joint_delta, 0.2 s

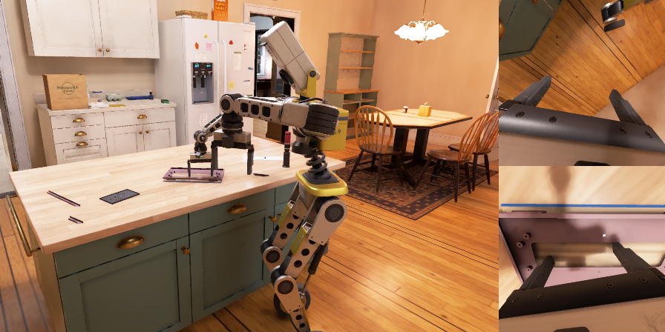R joints 88 58 -123 77 -84 55 -76, 459 -420 19, 2 -1 -100, 100 5 2, 109. L joints 125 69 -114 117 -75 93 -74, 371 300 281, 0 0 -100, -87 50 0, 110. Torso joints 412. Base. Camera 491 1353 620, -16 -94 -30, -99 16 2

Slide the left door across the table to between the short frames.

R509534485597450494449501 L502503501502500501500500 B500500500
